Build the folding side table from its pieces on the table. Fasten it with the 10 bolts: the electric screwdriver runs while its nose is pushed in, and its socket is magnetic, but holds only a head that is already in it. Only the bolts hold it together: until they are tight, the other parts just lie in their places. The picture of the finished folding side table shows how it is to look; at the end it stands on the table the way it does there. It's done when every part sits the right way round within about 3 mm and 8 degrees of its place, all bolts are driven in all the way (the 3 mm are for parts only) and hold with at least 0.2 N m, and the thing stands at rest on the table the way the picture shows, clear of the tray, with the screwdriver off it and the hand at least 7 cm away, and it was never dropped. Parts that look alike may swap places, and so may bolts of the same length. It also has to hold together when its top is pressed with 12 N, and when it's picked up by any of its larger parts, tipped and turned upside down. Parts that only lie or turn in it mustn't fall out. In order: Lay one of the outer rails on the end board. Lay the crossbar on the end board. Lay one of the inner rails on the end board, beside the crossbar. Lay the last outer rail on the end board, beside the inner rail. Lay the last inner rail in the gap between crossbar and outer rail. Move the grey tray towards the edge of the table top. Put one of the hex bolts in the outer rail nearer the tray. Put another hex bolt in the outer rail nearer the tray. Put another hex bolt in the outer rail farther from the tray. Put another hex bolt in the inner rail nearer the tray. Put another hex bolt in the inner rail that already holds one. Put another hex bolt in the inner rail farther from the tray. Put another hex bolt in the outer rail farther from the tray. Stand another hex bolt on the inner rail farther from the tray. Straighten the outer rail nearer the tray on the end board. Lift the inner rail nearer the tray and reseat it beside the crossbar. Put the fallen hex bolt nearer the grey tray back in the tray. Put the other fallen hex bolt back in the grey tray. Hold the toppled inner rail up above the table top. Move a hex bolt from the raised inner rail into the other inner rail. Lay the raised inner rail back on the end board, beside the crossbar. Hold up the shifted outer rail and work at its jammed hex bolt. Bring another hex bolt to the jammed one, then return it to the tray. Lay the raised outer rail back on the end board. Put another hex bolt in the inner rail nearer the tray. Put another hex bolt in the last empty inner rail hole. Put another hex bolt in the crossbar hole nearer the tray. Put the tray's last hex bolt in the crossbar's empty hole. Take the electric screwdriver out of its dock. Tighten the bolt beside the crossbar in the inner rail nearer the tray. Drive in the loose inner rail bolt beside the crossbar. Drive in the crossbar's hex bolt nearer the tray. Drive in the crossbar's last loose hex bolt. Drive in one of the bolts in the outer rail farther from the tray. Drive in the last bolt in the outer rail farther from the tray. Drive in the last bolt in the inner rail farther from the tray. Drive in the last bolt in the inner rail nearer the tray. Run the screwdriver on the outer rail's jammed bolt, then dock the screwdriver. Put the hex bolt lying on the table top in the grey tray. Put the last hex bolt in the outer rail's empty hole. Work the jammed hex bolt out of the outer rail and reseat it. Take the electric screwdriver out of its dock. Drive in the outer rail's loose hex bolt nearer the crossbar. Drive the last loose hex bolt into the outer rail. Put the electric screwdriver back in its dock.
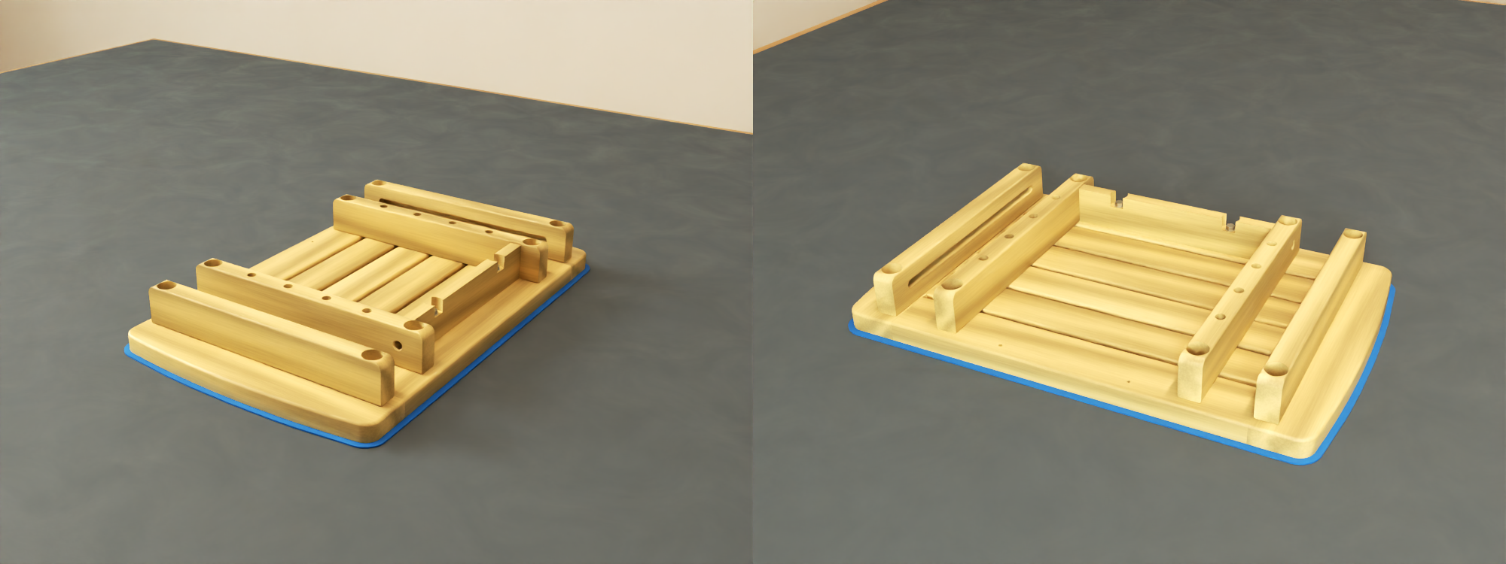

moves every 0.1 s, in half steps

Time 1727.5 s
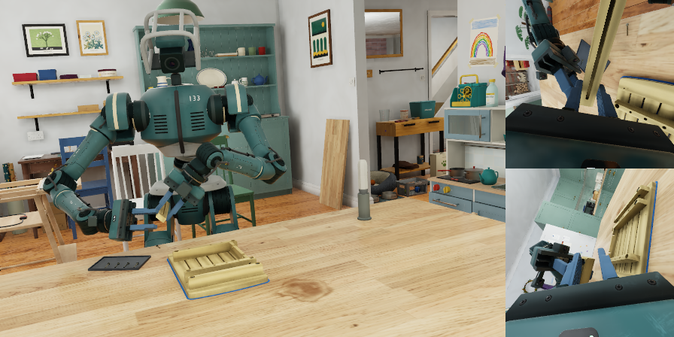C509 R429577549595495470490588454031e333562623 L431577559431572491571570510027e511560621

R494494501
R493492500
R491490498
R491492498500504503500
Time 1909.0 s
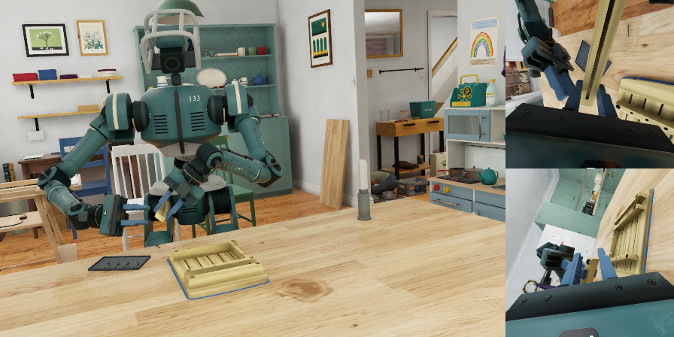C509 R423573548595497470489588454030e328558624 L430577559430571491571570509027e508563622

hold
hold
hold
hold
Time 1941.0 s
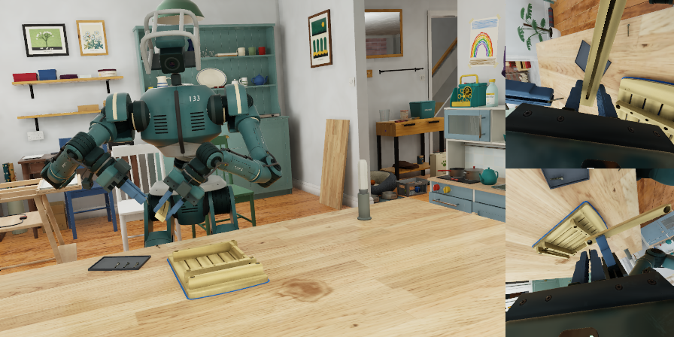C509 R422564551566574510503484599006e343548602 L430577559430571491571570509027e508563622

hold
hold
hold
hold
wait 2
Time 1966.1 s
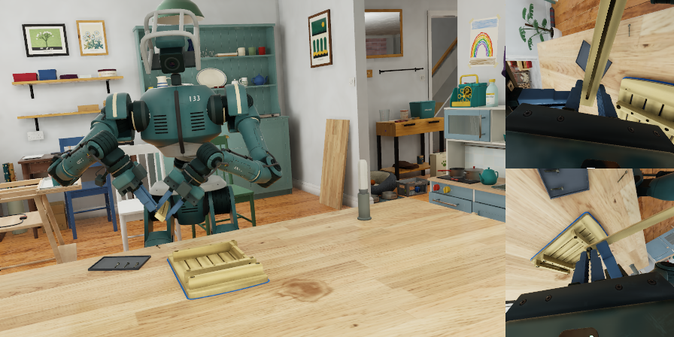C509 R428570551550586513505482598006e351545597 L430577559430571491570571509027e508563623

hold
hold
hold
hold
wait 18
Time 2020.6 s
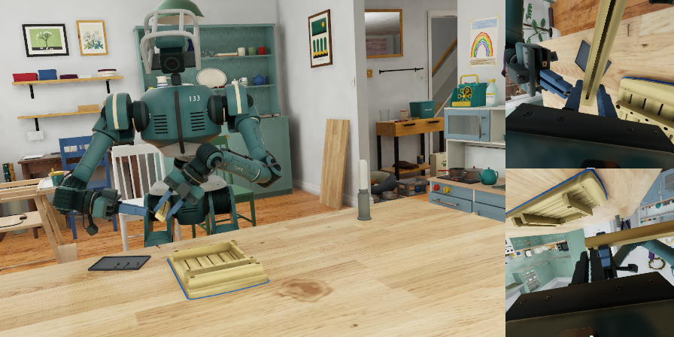C509 R422572551596526506493500600006e345566618 L430577559430571491571570509027e508563622

hold
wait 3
R502502501
R504502501
R504502501
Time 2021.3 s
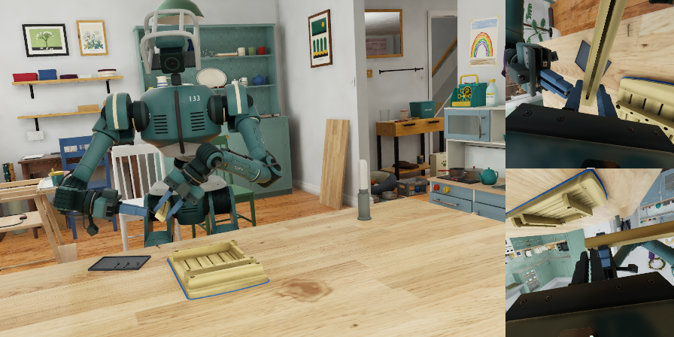C509 R423572551596526506493500600006e345567618 L430577559430571491571570509027e508563622

R503502500
R503502500
R504502501
R504502501
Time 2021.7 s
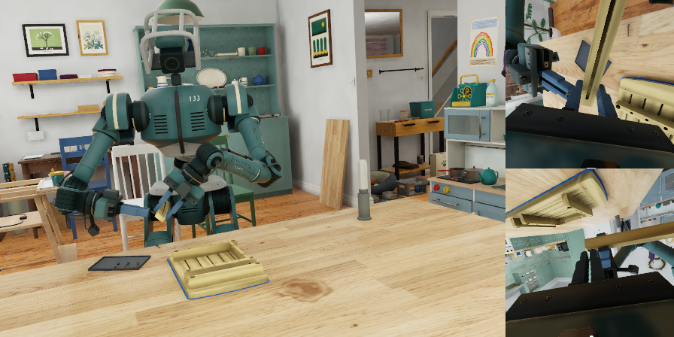C509 R424573551596526506493500600006e345567618 L430577559430571491571570509027e508563622

R504502501
hold
R504504501
R504504501
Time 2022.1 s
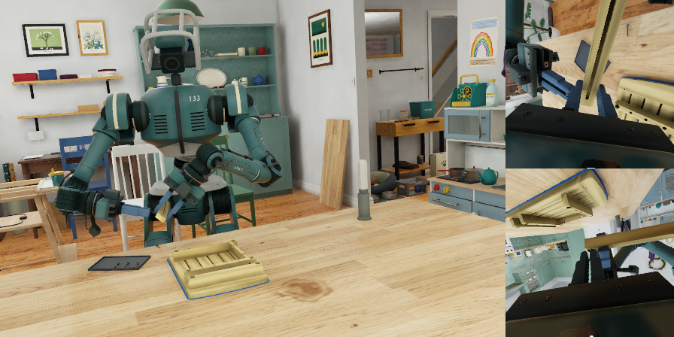C509 R424573551597525506494500600006e345567618 L431577559431572491571570510027e508563622

R504504501
R506504502
R506506502
R506506502
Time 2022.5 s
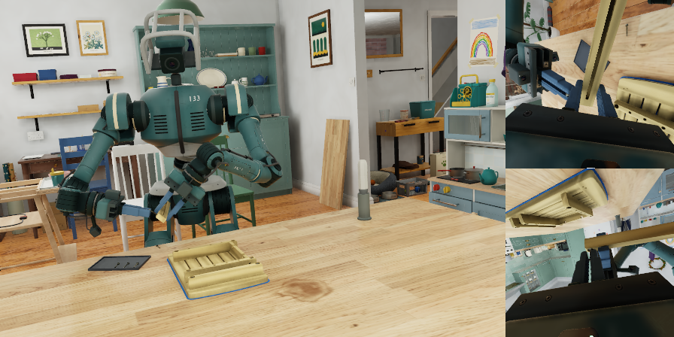C509 R424573551597525506494500600006e346567619 L431577559431572491571570510027e508563622

R507506500
R507506500
R506508502
R506508502499500502500
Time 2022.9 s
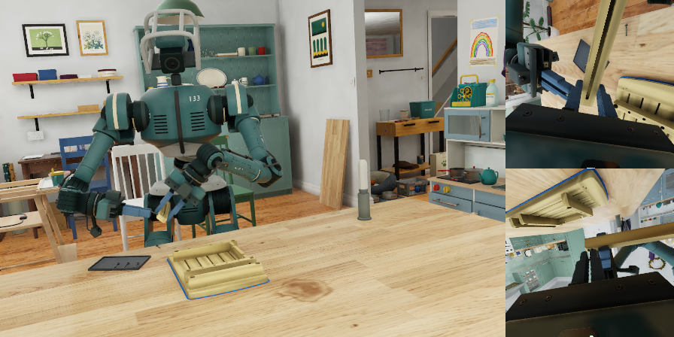C509 R425573551597525506494500600006e346567618 L431578559431572491571569511027e508563622

hold
R506506502
hold
hold
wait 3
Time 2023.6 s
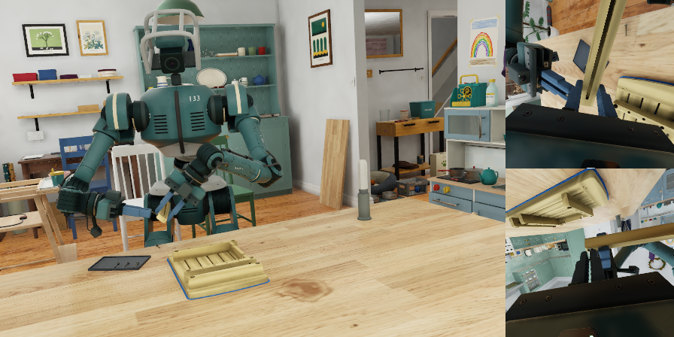C509 R425573551597525506494501600006e346567619 L431578559431572491571569511027e508563622

hold
hold
hold
hold
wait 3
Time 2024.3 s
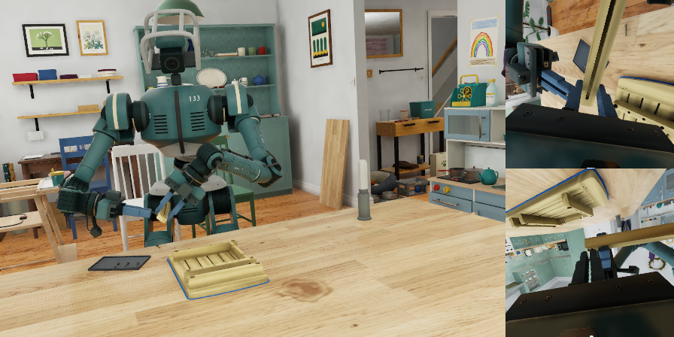C509 R425573551597525506494501600006e346567619 L431578559431572491571569511027e508563622

hold
hold
hold
hold
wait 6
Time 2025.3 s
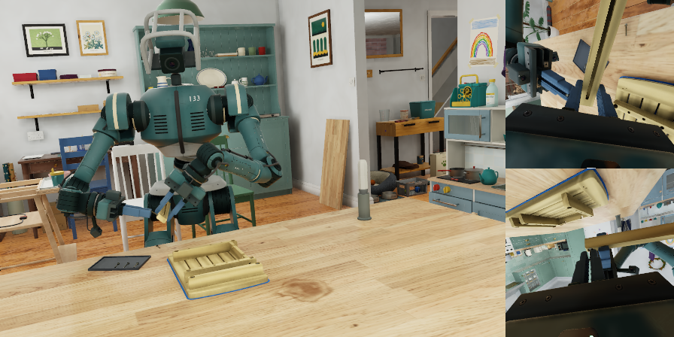C509 R425573551597525506494501600006e346567619 L431578559431572491571569511027e508563622

hold
hold
hold
hold
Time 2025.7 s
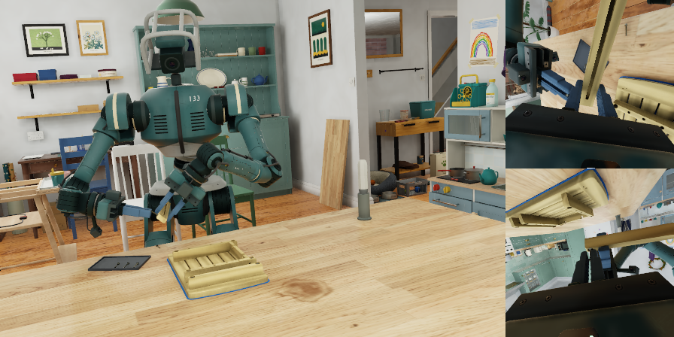C509 R425573551597525506494501600006e346567619 L431578559431572491571569511027e508563622

hold
hold
hold
hold
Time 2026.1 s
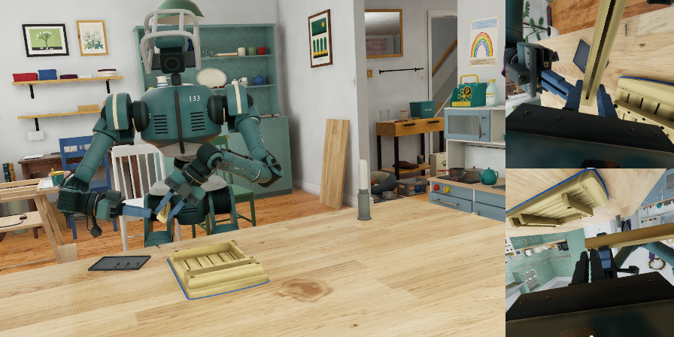C509 R425573551597525506494501600006e346567619 L431578559431572491571569511027e508563622

hold
hold
hold
hold
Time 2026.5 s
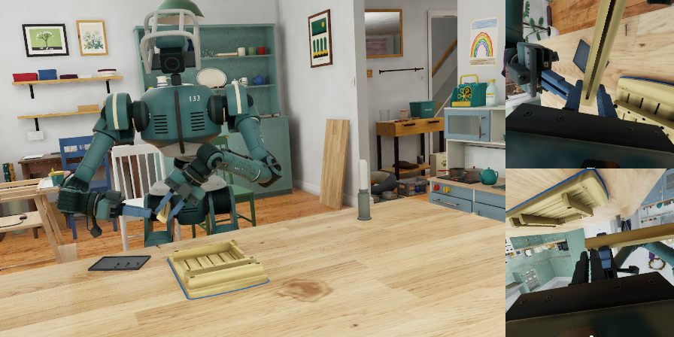C509 R425573551597525506494501600006e346567619 L431578559431572491571569511027e508563622

hold
hold
hold
hold
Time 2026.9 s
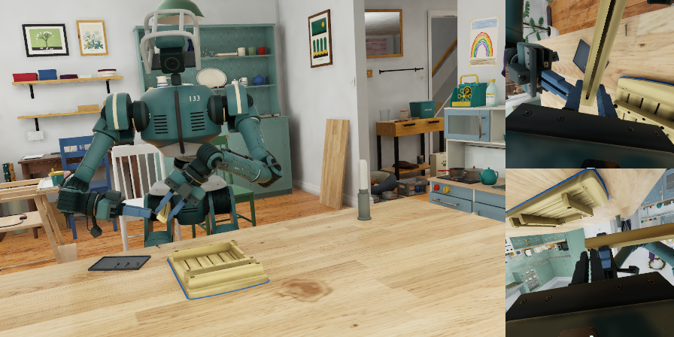C509 R425573551597525506494501600006e346567619 L431578559431572491571569511027e508563622

hold
hold
hold
hold
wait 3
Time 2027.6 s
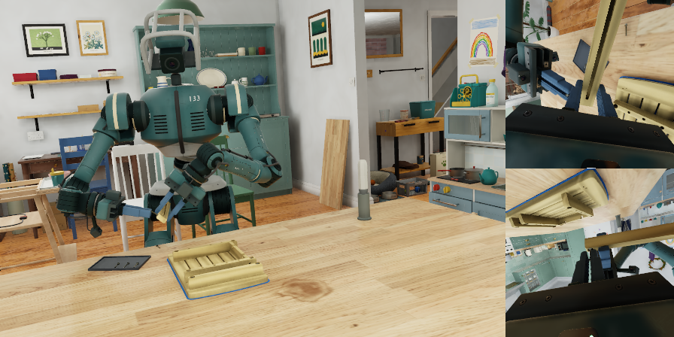C509 R425573551597525506494501600006e346567619 L431578559431572491571569511027e508563622

hold
hold
hold
hold
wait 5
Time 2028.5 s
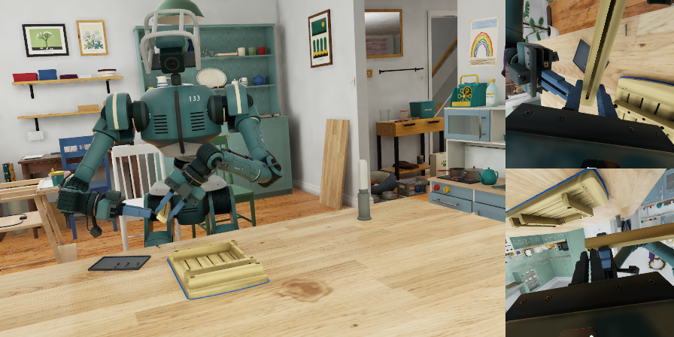C509 R425573551597525506494501600006e346567619 L431578559431572491571569511027e508563622

hold
hold
hold
hold
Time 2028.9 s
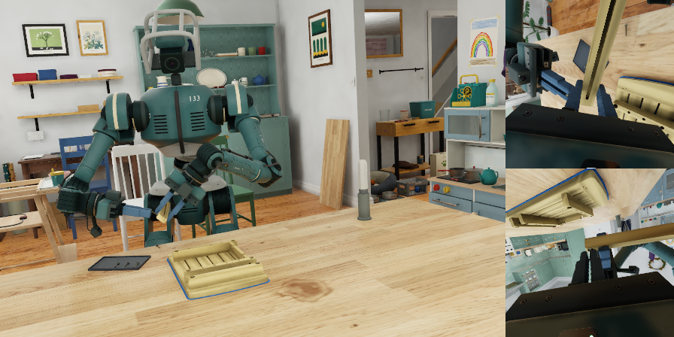C509 R425573551597525506494501600006e346567619 L431578559431572491571569511027e508563622

hold
hold
hold
hold
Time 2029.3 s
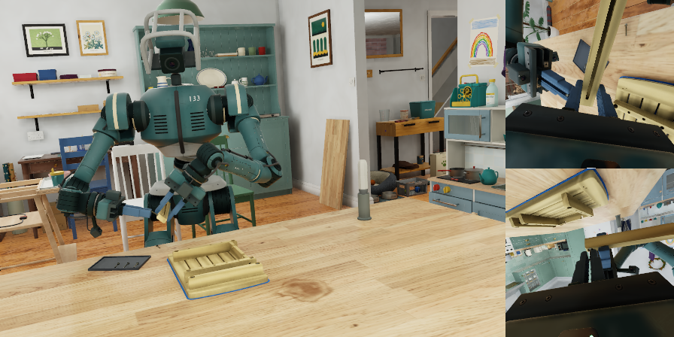C509 R425573551597525506494501600006e346567619 L431578559431572491571569511027e508563622

hold
hold
hold
hold
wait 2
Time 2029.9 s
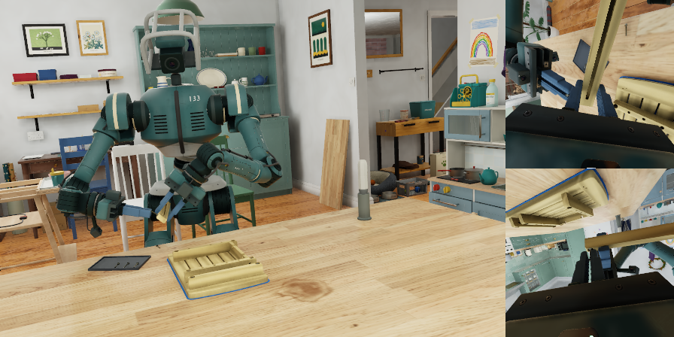C509 R425573551597525506494501600006e346567619 L431578559431572491571569511027e508563622

hold
hold
hold
hold
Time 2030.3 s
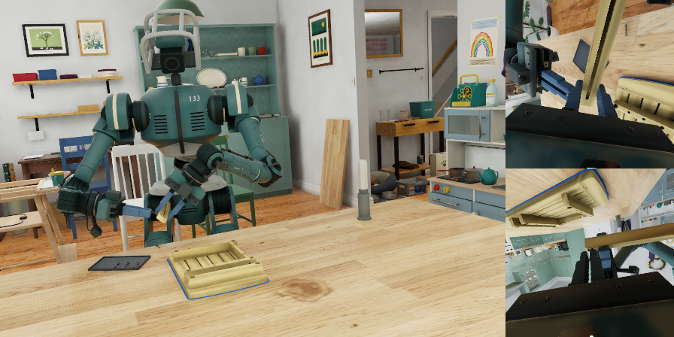C509 R425573551597525506494501600006e346567619 L431578559431572491571569511027e508563622

R506506502501498506500
R503506502500498510500
R503506502499500512500
R503506502499500512500
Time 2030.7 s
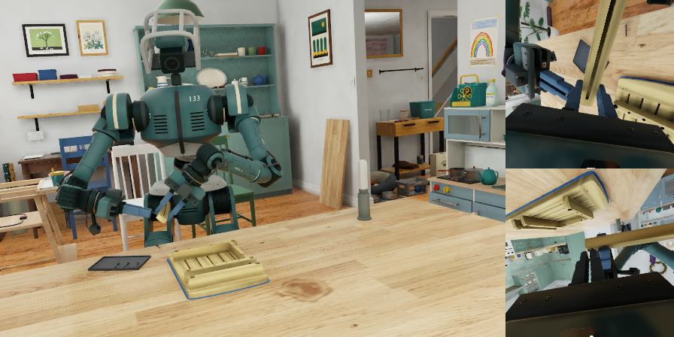C509 R425573551595530506494501600006e345566618 L431578559431572491571569511027e508563622

R503506502500500510500
R503506502500500510500e489490494
hold
hold
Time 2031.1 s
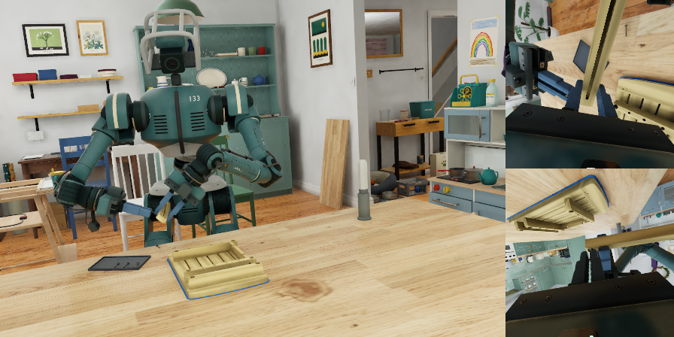C509 R425573551594534506494501600006e343565617 L431578559431572491571569510027e508563622

hold
hold
hold
hold
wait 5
